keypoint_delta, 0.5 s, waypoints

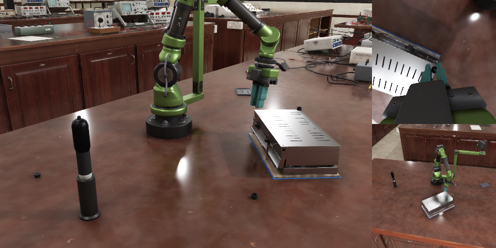R 244 357 1147, -14 99 -10, -60 0 80, 16. Camera 479, 0 35 94, 100 0 0

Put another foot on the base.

R499512500507499491494499509
